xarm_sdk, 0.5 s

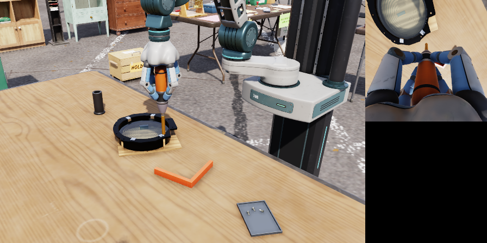R 560 -85 984, -1 1 -100, 3 100 1, 28, tips 0 -24 156, 25 0 156, 0 23 157, -23 0 157. Base. Camera 1129 654 1354, -59 -67 -45, -75 66 0
arm.set_servo_cartesian([559.7, -85.1, 984.3, 179.6, -0.4, 178.0])
arm.set_gripper_position(148)
arm.move_thumb(0.0, -23.7, 156.4)
arm.move_index(25.0, 0.0, 156.2)
arm.move_middle(0.0, 23.1, 156.9)
arm.move_ring(-22.8, 0.0, 156.9)
base.move(0.0, 0.0, 0.0)

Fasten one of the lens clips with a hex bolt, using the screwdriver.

arm.set_servo_cartesian([559.0, -95.8, 972.1, 180.0, -0.3, 182.4])
arm.set_gripper_position(68)
arm.move_thumb(-2.0, -0.7, 144.3)
arm.move_index(-13.0, 6.0, 130.2)
arm.move_middle(-7.0, -20.8, 123.0)
arm.move_ring(21.1, 5.0, 122.9)
